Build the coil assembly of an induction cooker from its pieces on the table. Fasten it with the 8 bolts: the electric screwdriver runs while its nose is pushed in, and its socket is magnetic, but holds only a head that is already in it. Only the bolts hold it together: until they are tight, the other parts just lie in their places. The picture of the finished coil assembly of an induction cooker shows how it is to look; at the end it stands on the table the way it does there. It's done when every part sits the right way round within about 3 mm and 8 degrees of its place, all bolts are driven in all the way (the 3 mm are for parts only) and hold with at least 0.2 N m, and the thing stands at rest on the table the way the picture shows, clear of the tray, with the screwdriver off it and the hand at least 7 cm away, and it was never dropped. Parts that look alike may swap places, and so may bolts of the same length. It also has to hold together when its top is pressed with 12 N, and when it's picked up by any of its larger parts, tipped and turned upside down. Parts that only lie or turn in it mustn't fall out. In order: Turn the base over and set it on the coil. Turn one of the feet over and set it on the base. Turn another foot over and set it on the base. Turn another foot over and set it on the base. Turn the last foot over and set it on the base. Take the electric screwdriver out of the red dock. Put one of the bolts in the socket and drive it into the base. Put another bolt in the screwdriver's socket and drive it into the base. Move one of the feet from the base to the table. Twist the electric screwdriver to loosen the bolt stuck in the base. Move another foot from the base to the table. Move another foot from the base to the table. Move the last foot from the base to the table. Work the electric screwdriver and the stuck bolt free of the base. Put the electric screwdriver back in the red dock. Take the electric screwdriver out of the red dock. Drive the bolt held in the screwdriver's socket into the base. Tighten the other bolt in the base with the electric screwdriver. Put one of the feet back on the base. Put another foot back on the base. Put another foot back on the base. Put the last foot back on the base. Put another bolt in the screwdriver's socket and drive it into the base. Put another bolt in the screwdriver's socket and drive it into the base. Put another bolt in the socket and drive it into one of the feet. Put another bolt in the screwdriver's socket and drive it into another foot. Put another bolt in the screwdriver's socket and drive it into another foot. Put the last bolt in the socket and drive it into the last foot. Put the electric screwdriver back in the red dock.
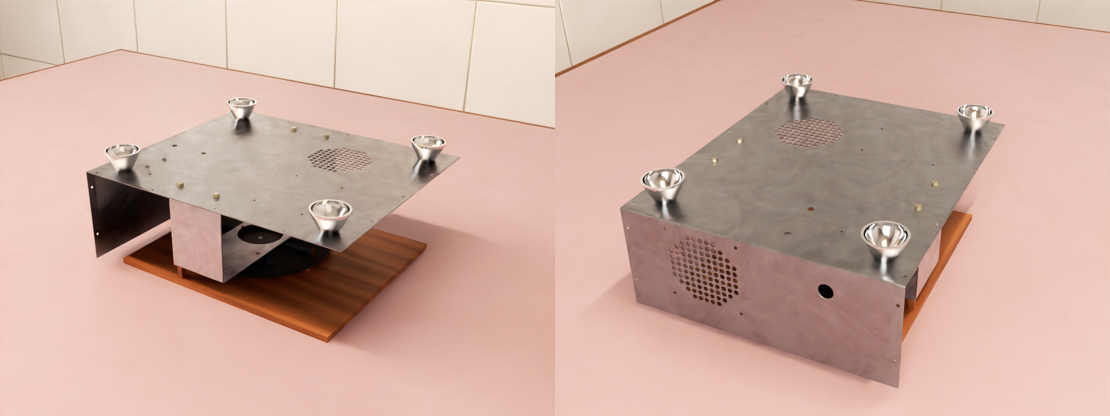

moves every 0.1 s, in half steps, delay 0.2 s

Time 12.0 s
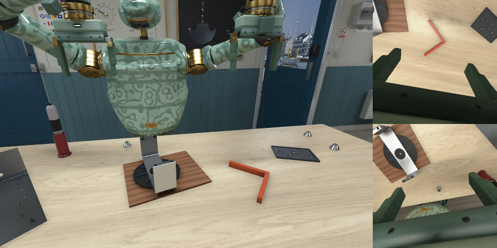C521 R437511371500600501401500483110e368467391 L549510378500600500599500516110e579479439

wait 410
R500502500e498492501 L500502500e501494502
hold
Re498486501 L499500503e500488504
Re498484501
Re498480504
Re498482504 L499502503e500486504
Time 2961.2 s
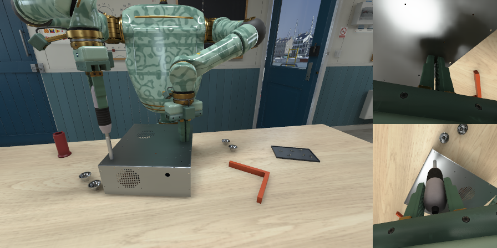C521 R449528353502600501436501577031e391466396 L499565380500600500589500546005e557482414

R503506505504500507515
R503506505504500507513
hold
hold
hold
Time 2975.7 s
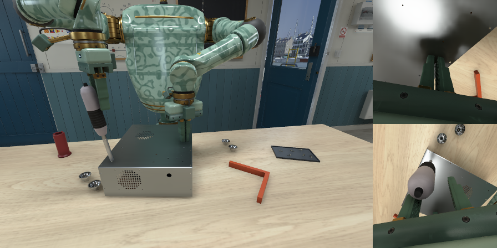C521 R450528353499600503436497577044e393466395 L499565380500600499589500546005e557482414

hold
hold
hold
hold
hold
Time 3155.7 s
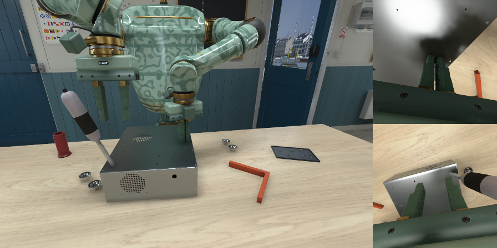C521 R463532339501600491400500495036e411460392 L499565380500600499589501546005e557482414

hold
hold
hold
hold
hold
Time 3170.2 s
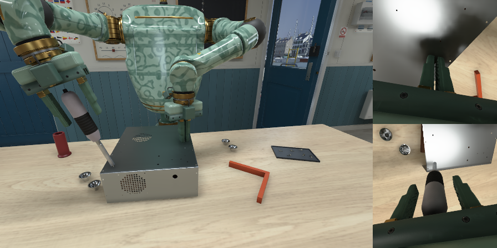C521 R444532342528595512592470526060e391468396 L499565380500600499589501546005e557482414

hold
hold
hold
hold
hold
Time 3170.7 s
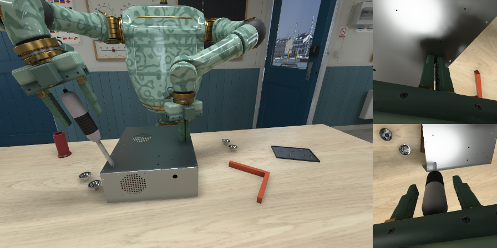C521 R444532342528595512592470526060e391468396 L499565380500600499589501546005e557482414

hold
hold
hold
hold
hold
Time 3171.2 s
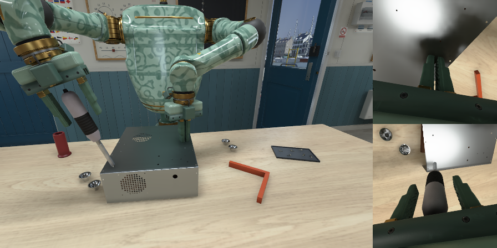C521 R444532342528595512592470526060e391468396 L499565380500600499589501546005e557482414

hold
hold
hold
hold
hold
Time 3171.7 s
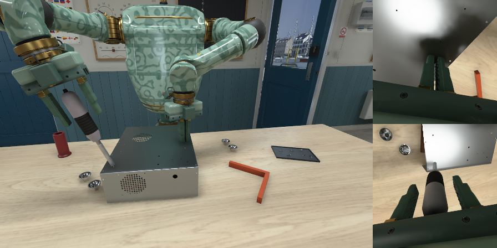C521 R444532342528595512592470526060e391468396 L499565380500600499589501546005e557482414

hold
hold
hold
hold
hold
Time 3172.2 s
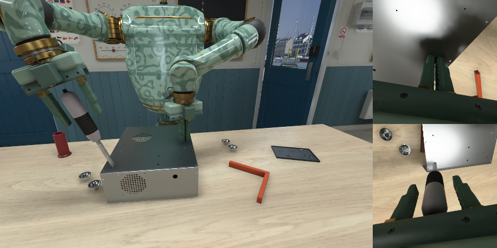C521 R444532342528595512592470526060e391468396 L499565380500600499589501546005e557482414

hold
hold
hold
hold
hold
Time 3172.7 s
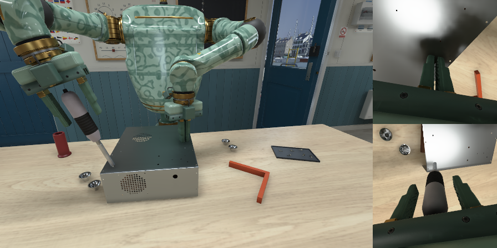C521 R444532342528595512592470526060e391468396 L499565380500600499589501546005e557482414

hold
hold
hold
hold
hold
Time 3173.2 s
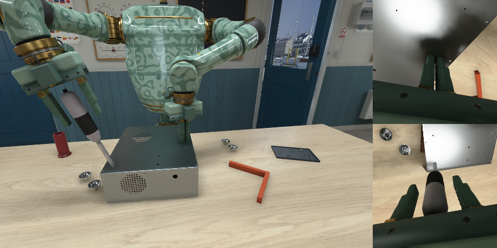C521 R444532342528595512592470526060e391468396 L499565380500600499589501546005e557482414

hold
hold
hold
hold
hold
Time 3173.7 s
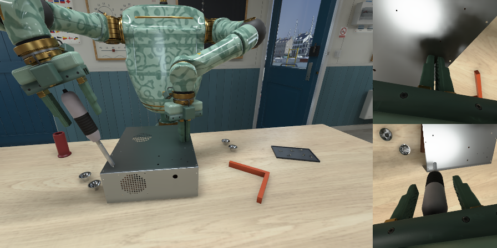C521 R444532342528595512592470526060e391468396 L499565380500600499589501546005e557482414

hold
hold
R500500496
hold
hold
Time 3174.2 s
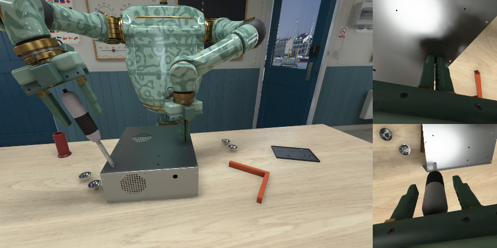C521 R444532341528595512592470526060e391468396 L499565380500600499589501546005e557482414

R501502497498500501460
R501502497498500501460
R501502497500500500460
R499502498500500500490
R499502498501500502490
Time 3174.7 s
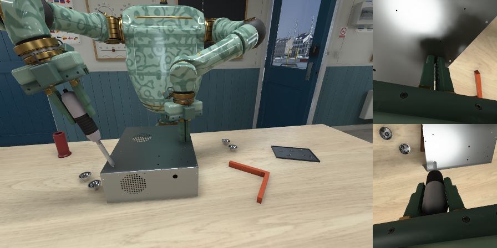C521 R444532341528595511592470527031e391468396 L499565380500600499589501546005e557482414

R499500498501500502490
hold
R499502498
R499500498
hold
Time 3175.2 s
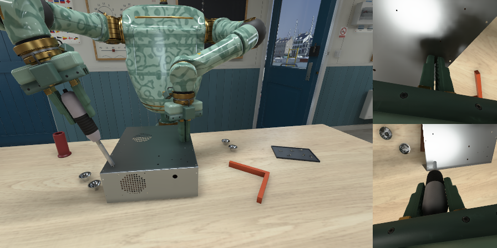C521 R444532341528595511592470526031e391468396 L499565380500600499589501546005e557482414

hold
hold
hold
hold
Re502510499
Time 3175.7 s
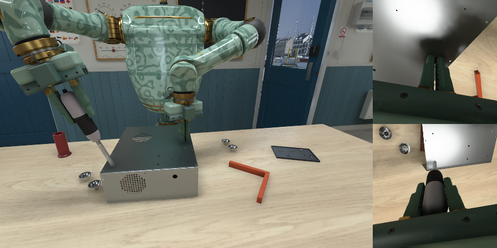C521 R444532341529595511592469526031e390468396 L499565380500600499589501546005e557482414

hold
hold
hold
hold
R499502498
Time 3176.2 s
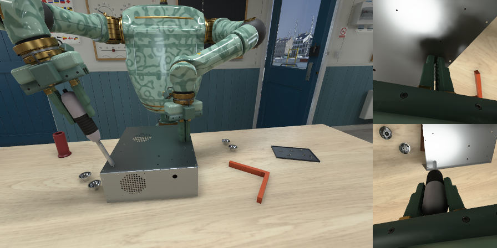C521 R444532341528595511592470526032e390469396 L499565380500600499589501546005e557482414

hold
R500500500
R500502500
hold
R500500500
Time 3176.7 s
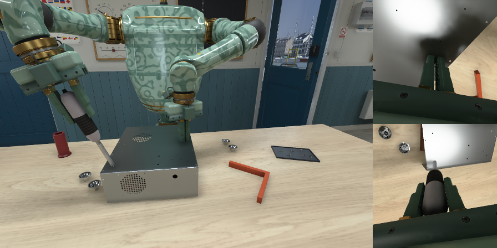C521 R444532341529595510592470526032e390470396 L499565380500600499589501546005e557482414

hold
hold
hold
hold
hold
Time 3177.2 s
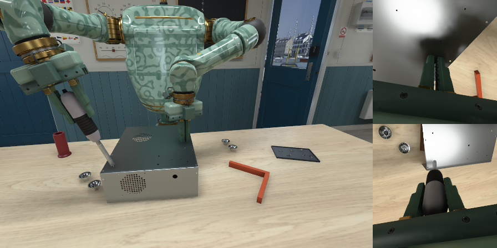C521 R444532341529595510592470526032e390470396 L499565380500600499589500546005e557482414

hold
hold
R500502500
hold
hold
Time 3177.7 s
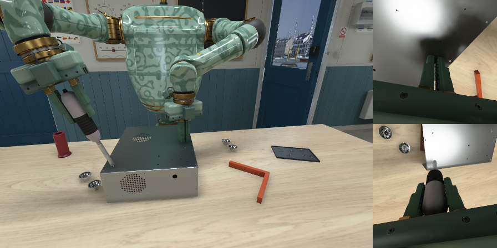C521 R444532341528595510592470527031e390469396 L499565380500600499589501546005e557482414

hold
hold
hold
hold
R500502500503498501490
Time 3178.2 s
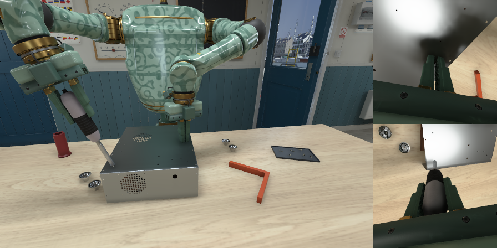C521 R444532341529595510592470526031e390469396 L499565380500600499589501546005e557482414

R500502500503498501490
R501502502504498502490
hold
R500504500503500501500
hold
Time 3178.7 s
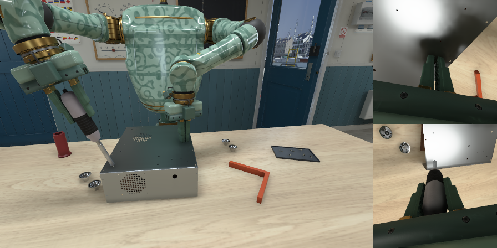C521 R444532341528595511592470527031e390469396 L499565380500600499589501546005e557482414

hold
hold
hold
hold
hold
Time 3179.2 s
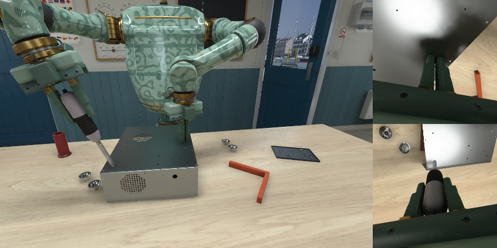C521 R444532341529595510591469526031e390469396 L499565380500600499589501546005e557482414

hold
R500504500
hold
hold
hold
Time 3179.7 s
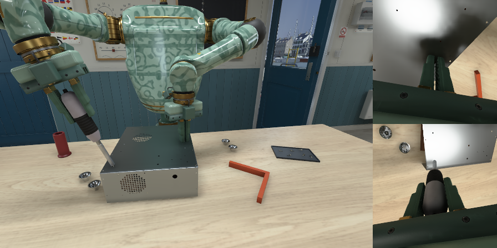C521 R444532341528595510592470527030e390469396 L499565380500600499589501546005e557482414

hold
hold
hold
hold
hold
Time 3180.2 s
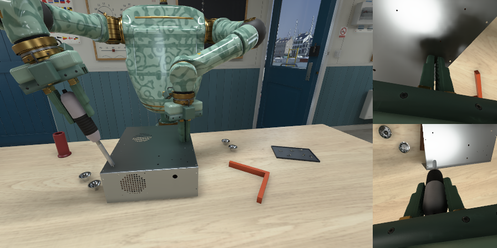C521 R444532341528595510592470527031e390469396 L499565380500600499589501546005e557482414

hold
R500504500
hold
hold
hold
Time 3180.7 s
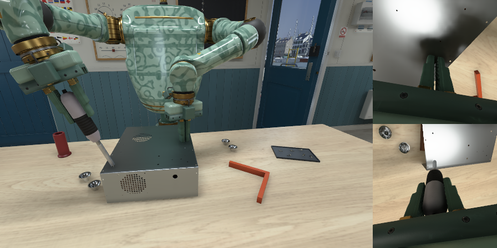C521 R444532341528595510592470527030e390469396 L499565380500600499589501546005e557482414

hold
hold
hold
hold
hold
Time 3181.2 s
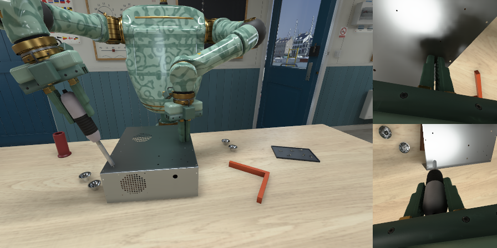C521 R444532341528595510592470527031e390469396 L499565380500600499589501546005e557482414

hold
hold
hold
hold
hold
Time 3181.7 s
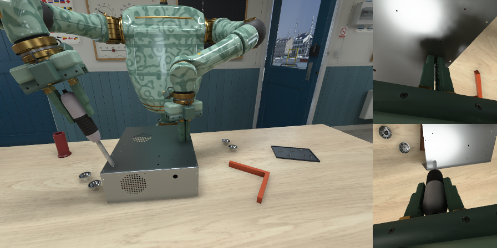C521 R444532341528595511592470527031e390469396 L499565380500600499589500546005e557482414

hold
hold
hold
hold
hold
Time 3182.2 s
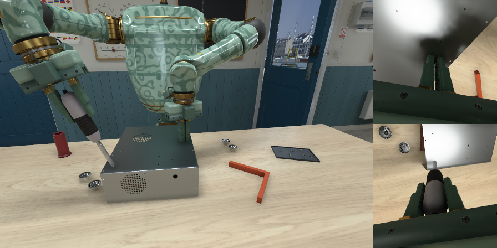C521 R444532341528595511592470527031e390469396 L499565380500600499589500546005e557482414

hold
hold
hold
R500506500
hold
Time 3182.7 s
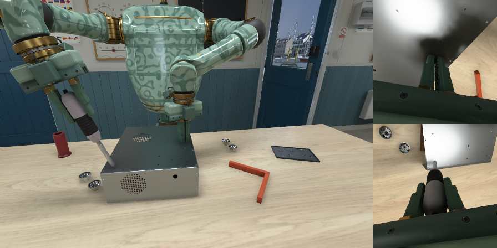C521 R444532341529595511591470527031e390469396 L499565380500600499589501546005e557482414

hold
hold
hold
hold
hold
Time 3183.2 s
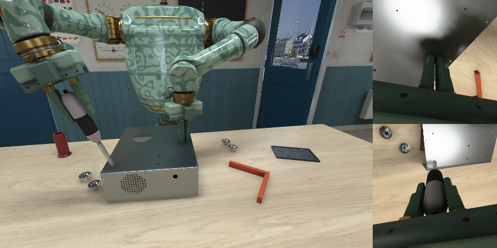C521 R444531341528595511592470527031e390469396 L499565380500600499589501546005e557482414

hold
hold
hold
hold
hold
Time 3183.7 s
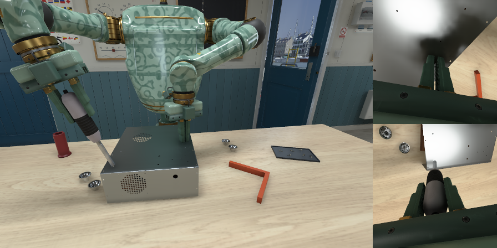C521 R444531341528595511592470527030e390469396 L499565380500600499589501546005e557482414

hold
hold
hold
hold
hold
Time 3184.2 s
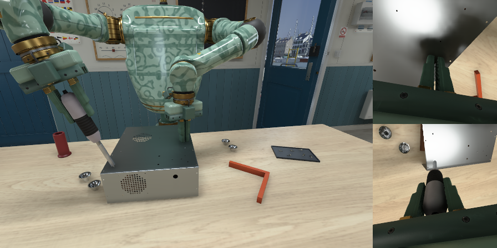C521 R444531341528595511592470527031e390469396 L499565380500600499589500546005e557482414

hold
hold
hold
hold
hold
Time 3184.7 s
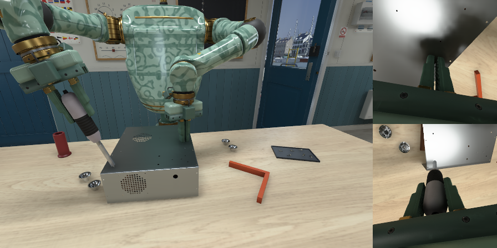C521 R444531341529595510591469527031e390469396 L499565380500600499589501546005e557482414

hold
hold
hold
hold
R500506500
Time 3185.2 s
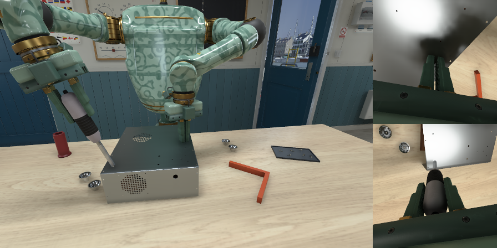C521 R444531341529595510591470527031e390469396 L499565380500600499589501546005e557482414

hold
hold
hold
hold
hold
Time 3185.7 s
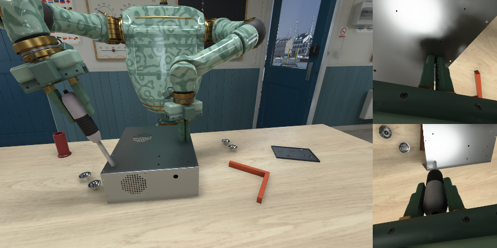C521 R444531341529595510591470527031e390469396 L499565380500600499589501547005e557482414

hold
hold
hold
hold
hold
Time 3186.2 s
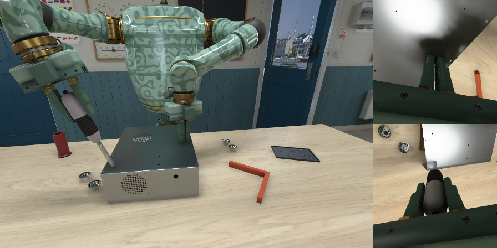C521 R444531341529595510591469527031e390469396 L499565380500600499589501546005e557482414

hold
hold
hold
hold
hold
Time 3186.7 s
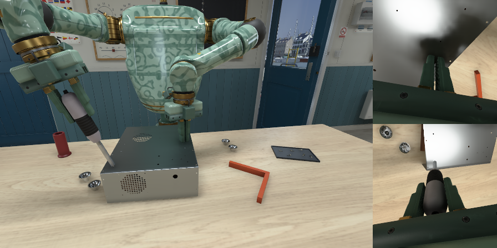C521 R444531341528595511591470528031e390469396 L499565380500600499589501546005e557482414

hold
R502506499503504501490
R502506499503502501490
R500506500504500502490
hold
